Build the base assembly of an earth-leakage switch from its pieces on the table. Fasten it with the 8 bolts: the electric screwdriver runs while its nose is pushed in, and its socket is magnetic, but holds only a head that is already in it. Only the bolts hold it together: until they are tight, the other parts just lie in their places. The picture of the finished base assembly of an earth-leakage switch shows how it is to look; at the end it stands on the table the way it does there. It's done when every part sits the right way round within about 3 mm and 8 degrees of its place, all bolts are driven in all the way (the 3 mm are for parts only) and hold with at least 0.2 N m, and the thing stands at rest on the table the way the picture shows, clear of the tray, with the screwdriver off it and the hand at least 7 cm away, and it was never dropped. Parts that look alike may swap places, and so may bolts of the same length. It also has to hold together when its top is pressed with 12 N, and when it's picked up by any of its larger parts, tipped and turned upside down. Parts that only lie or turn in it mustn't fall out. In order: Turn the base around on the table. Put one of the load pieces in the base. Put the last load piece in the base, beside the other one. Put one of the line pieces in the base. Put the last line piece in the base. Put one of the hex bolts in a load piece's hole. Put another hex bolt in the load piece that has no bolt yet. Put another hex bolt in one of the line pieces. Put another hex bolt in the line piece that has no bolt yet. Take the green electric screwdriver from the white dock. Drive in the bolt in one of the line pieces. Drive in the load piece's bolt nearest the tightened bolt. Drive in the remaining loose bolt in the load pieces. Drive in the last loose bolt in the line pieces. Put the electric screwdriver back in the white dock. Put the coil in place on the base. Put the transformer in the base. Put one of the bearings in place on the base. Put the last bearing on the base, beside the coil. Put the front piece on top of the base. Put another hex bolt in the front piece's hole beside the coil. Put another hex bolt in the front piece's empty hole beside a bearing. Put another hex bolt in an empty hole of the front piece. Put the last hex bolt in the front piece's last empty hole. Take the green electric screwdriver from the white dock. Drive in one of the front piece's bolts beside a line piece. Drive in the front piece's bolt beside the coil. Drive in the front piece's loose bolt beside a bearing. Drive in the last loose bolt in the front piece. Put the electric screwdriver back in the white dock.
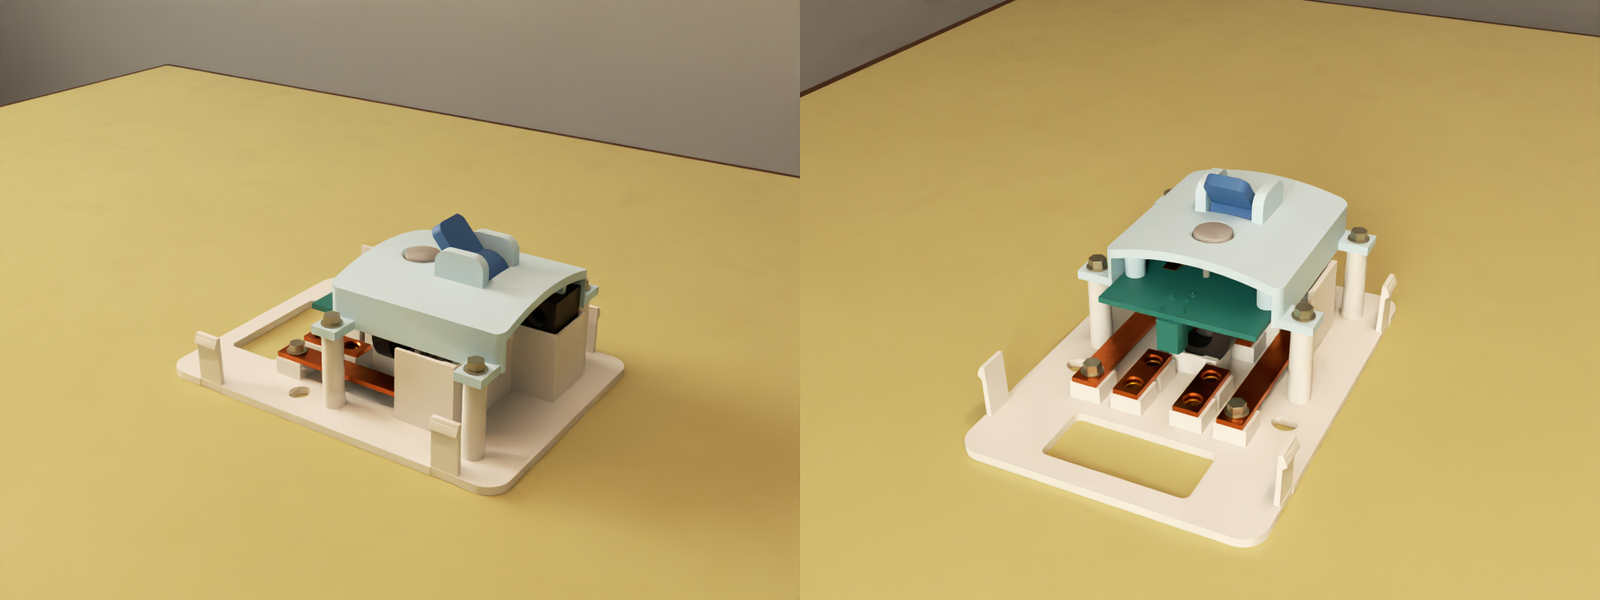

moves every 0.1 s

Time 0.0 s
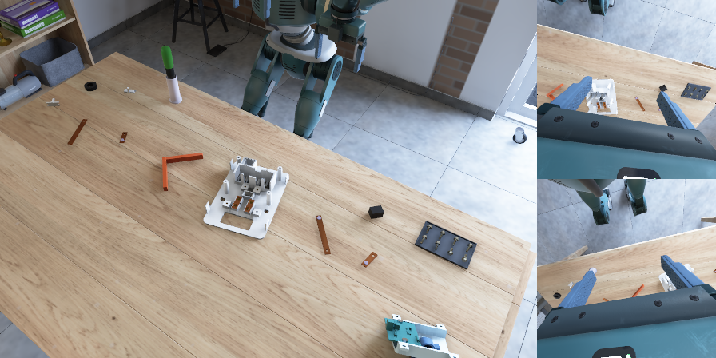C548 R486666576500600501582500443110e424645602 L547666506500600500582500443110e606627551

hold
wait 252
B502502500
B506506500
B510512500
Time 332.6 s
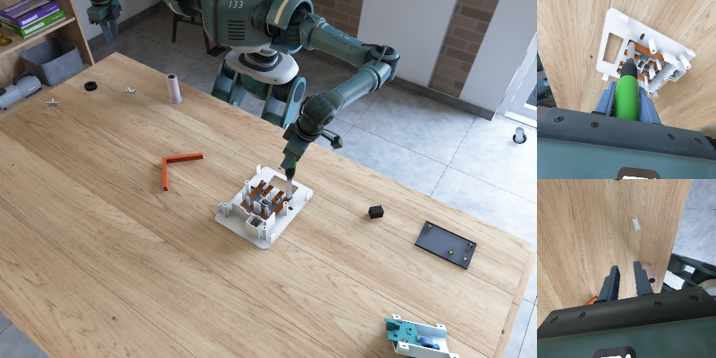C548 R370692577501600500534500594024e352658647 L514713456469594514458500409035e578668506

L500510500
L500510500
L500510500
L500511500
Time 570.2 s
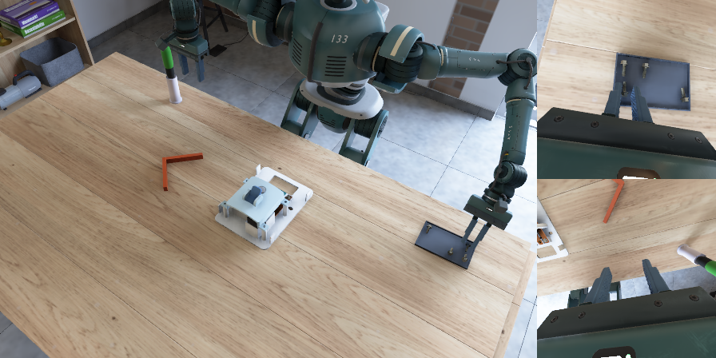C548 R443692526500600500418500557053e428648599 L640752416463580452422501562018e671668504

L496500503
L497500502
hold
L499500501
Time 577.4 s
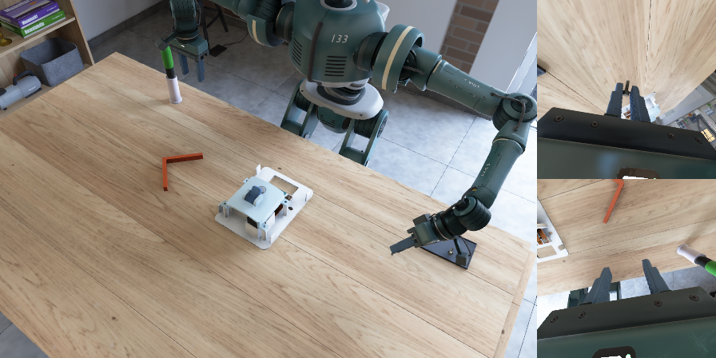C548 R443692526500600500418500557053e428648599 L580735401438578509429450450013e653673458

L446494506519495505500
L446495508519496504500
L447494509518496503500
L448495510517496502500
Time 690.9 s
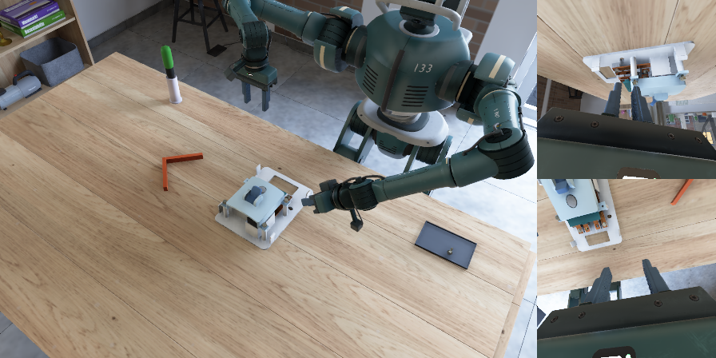C548 R492692492501600500418501557053e477649565 L529730436447570548419476446018e620649402

L524504493485525508500
L524504493486525509500
L524504493486526509500
L524504493487526509500
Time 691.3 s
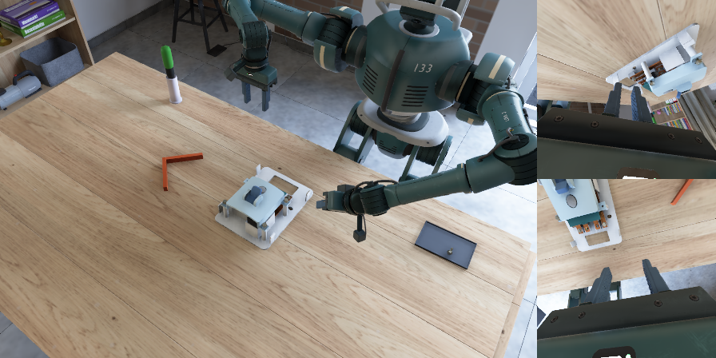C548 R492692492501600500418501557053e477649565 L539732433456574550411457486018e627651399

L524504493488526509500
L525505493488526509500
L524504493489527509500
L524503493490527509500
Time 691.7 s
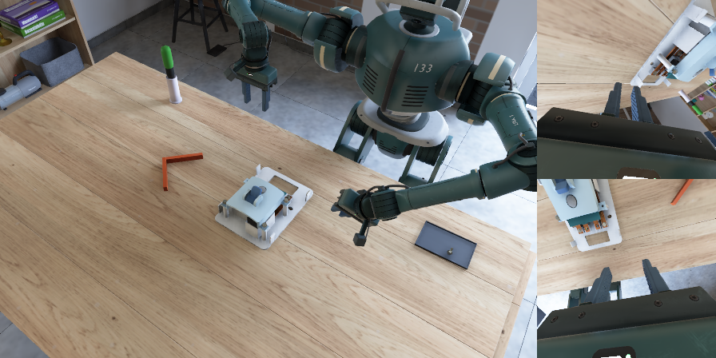C548 R492692492501600500418501557053e477649565 L550733430466578552420447528018e634653398

L524504493491527509500
L524504493491527509500
L524504493492528510500
L524504493493528510500
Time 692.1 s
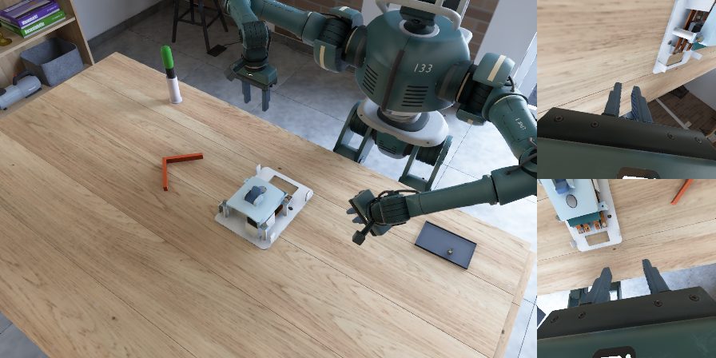C548 R492692492501600500418501557053e477649565 L560735427476581553447443563018e640657397

L524504493494528510500
L523503492494528510500
L523503492495528510500
L524503492496528509500e510503500
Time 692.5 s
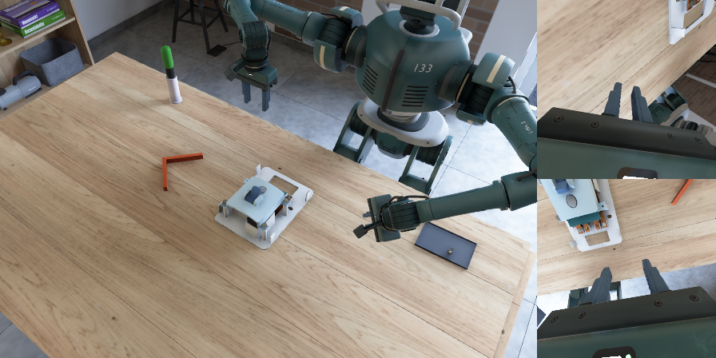C548 R492692492501600500418501557053e477649565 L570736424486583554486445582018e646660396

L524504492496529510500
L524504492497529510500
L524504493498529510500
L524503493499529510500
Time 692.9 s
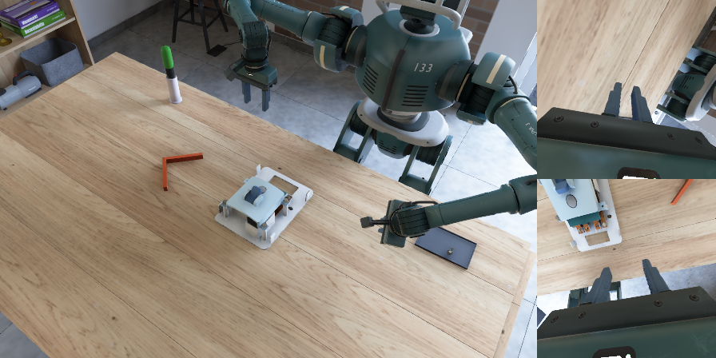C548 R492693492501600500418501557053e477648565 L581738420497584554529449581018e651662397

L524503493500529510500
L525503492500529510500e509502501
L524503492501529510500
L524503492502529509500
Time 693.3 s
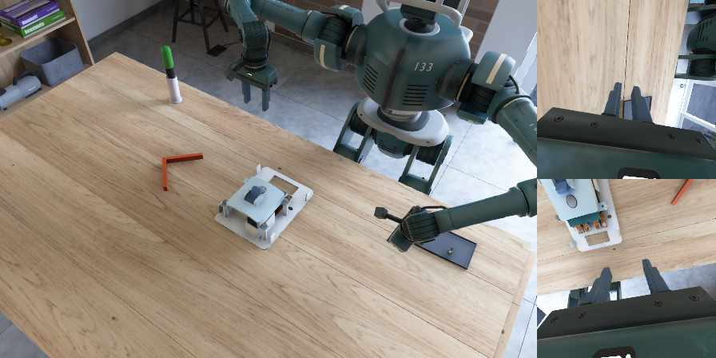C548 R492692492501600500418501557053e477648565 L591739417507585553567457561018e656663397

L525504492502528509500
L525503492503528510500
L525503493504529510500
L524503493505529509500
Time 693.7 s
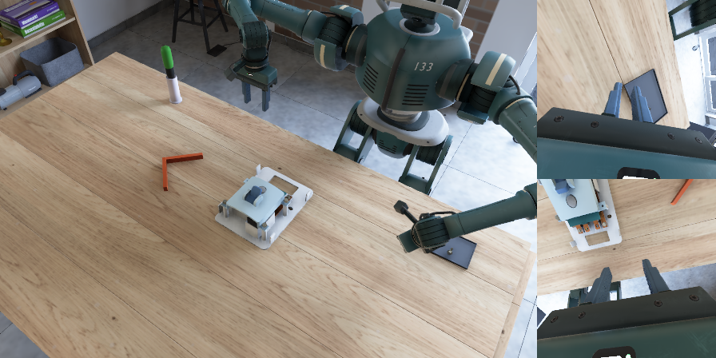C548 R492692492501600500418501557053e477648565 L601741414517584552591466526018e660665398

L523503493506529509500
L524503492506528509500e506500502
Re500503500 L524503492507528509500
L524503492508528509500e507501502
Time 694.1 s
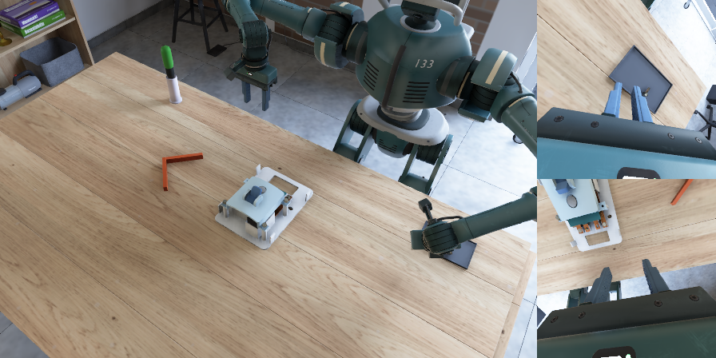C548 R492692492501600500418501557053e477647565 L611742411527582550596479483018e664666399

Re501506500 L524504492508528508500
L522501492508526508500e506499502
Re501503500 L520503494508522507500
L515500494507518506500e504497501
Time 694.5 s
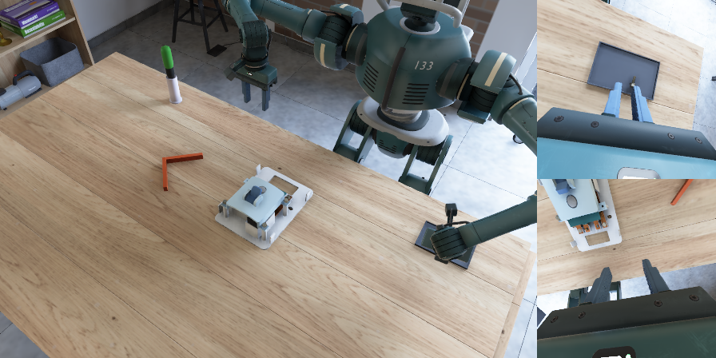C548 R492692492501600500418501557053e477648565 L621743407535580548585494448018e667668400

L511502497505513503500
L506499498502508502500
hold
hold
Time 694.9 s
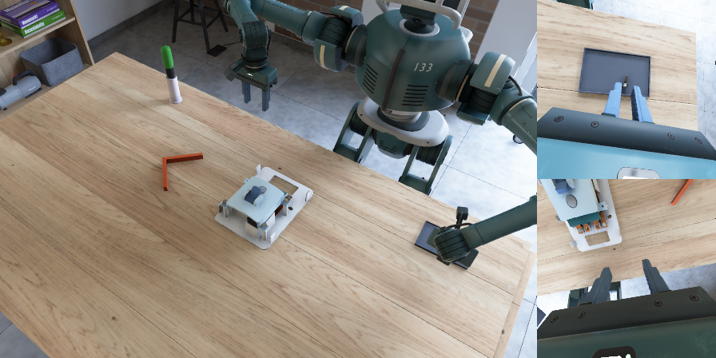C548 R492692492501600500418501557053e477648565 L624743407539579547577500437018e668667400

L500500500500500500500
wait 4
L501502501
L502506502
L503511504
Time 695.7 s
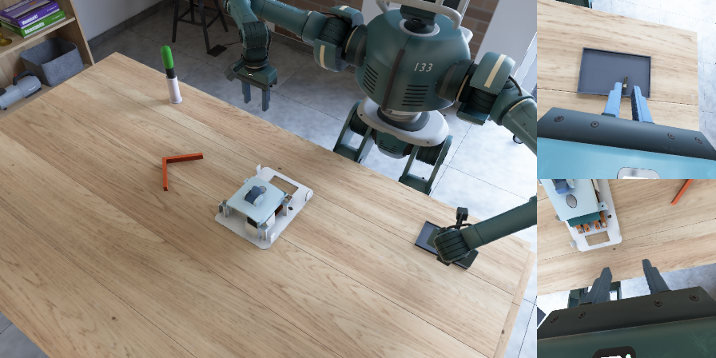C548 R492692492501600500418501557053e477648565 L625745407539579547577500437018e668668400

L503514506500499500500
L504515506
L505514505
L504513504
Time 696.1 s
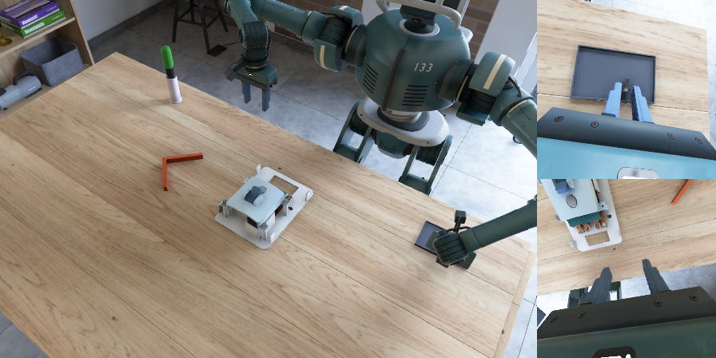C548 R492692492501600500418501557053e477648565 L626751410538579547578500437018e668670401

L504511504
L503509503
L502506502
L501504501
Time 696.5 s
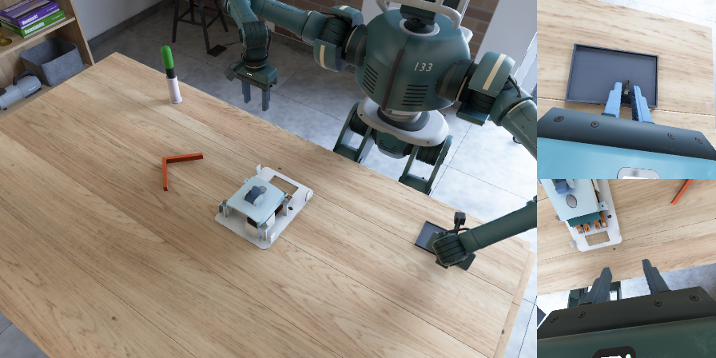C548 R492692492501600500418501557053e477648565 L627754410538579547578500437017e669672401

L501504501501499500482
hold
L501504501500500500500
hold
hold
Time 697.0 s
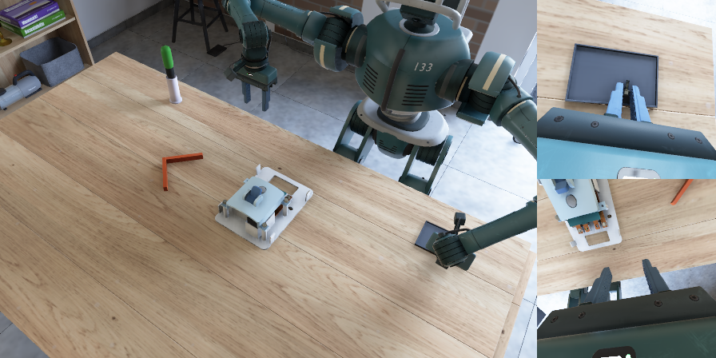C548 R492692492501600500418501557053e477648565 L627754410538579548578500438013e668672401

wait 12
L501503501
L501500501
L501495501
L501487501
L500477500
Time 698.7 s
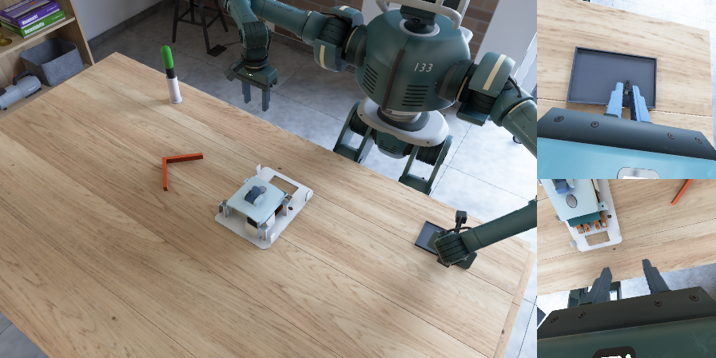C548 R492692492501600500418501557053e477648565 L628751411538579548578500438013e670671401

L499470500
L500465500e508484503
Re500502500 L500463500
L500467500e506487503
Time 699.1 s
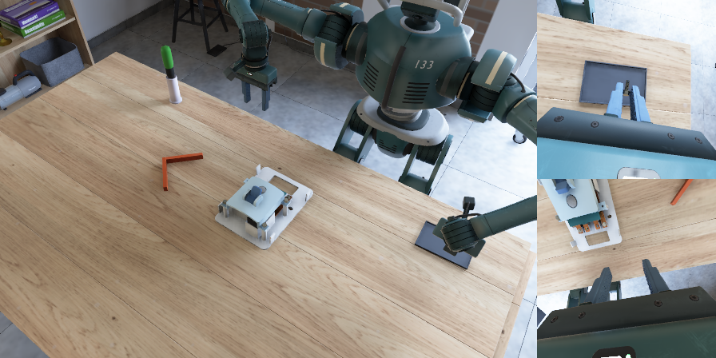C548 R492692492501600500418501557053e477647565 L627737411537580548578500438013e674665403

Re501505500 L500474501
L499481499e502491501
Re500504500 L501490500
L500494500
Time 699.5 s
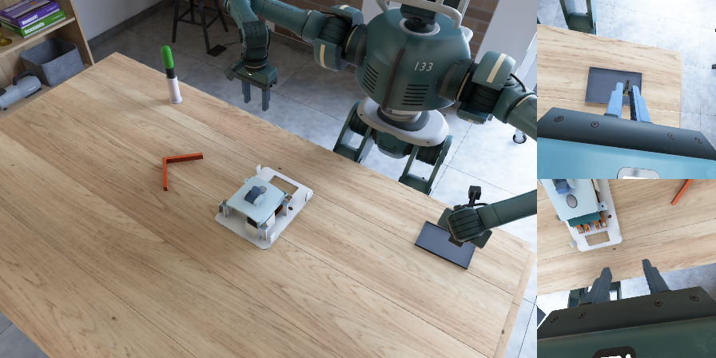C548 R492692492501600500418501557053e477648565 L627728411538579548578500438013e676663403

hold
hold
hold
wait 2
B500499500
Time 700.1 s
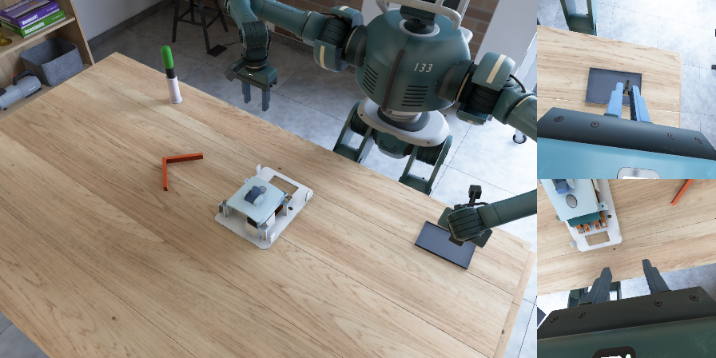C548 R492692492501600500418501557053e477649565 L627728411538579548578500438013e676663404

B500496500
B500494500
B500491500
B500489500
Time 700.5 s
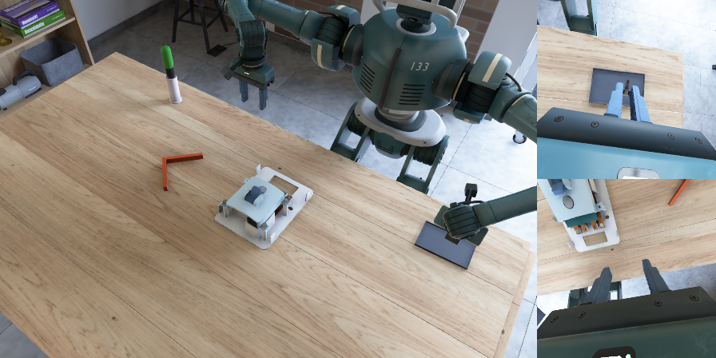C548 R490692494501600500418501557053e475649566 L625728412538579548578500438013e674663405

B500487500
B500485500
B500482500
B500480500
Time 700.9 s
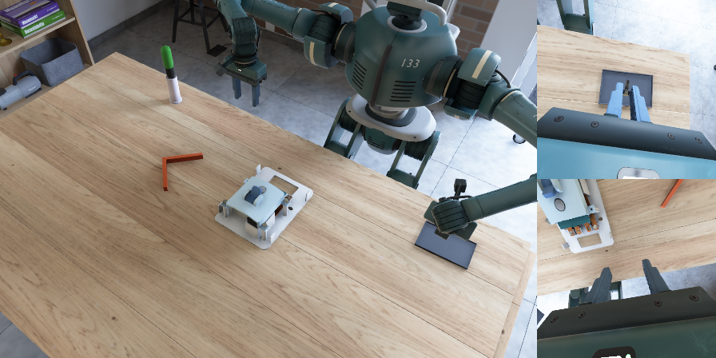C548 R484692498501600500418501557053e470649570 L619728416538579548578500438013e669663408

B500478499
B500476499
B500474500
B500472500
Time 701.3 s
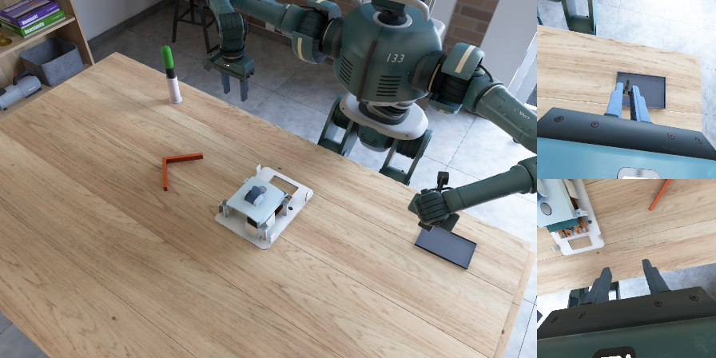C548 R475692504501600500418501557053e462649576 L611728422538579548578500438013e660663414

B500470500
B500469500
B500468500
B500466499
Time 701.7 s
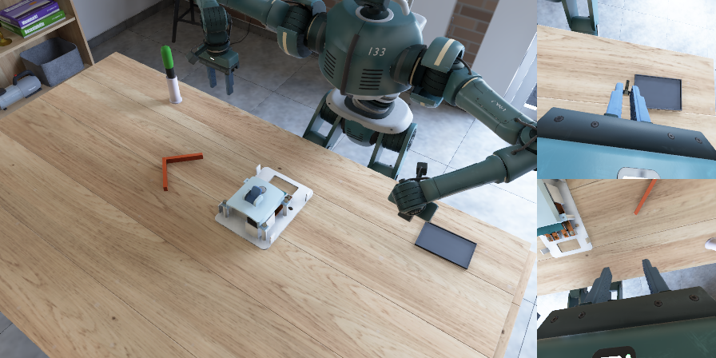C548 R464692511501600500418501557053e451649583 L600728430538579548578500438013e649663421

B500464499
B500463500
B500462500
B500461500
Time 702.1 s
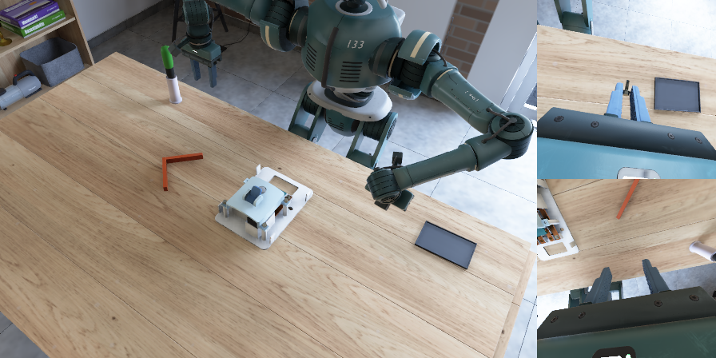C548 R451692520501600500418501557053e438649592 L586728439538579548578500437013e636663430

B500461499
B500460500
B500459500
B499459500
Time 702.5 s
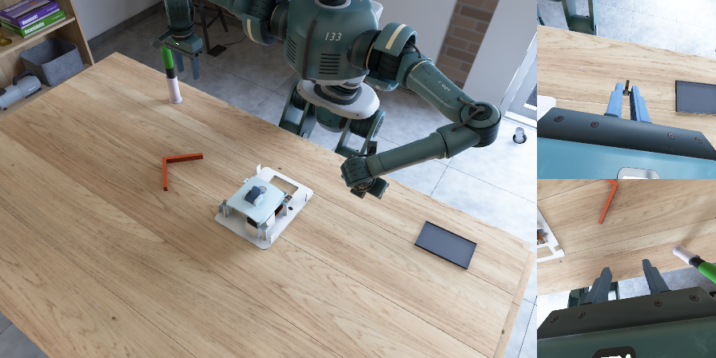C548 R437692530501600500418501557053e424649602 L572728448538579548578500437013e622663440

B499459499
B500459499
B500458500
B500458500
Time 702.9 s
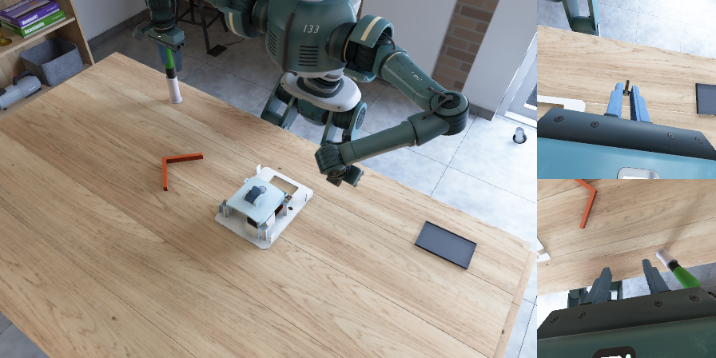C548 R422693541501600500418501557053e410649612 L557728458538579548578500437013e608663450

B500459500
B500460499
B500460499
B500461500
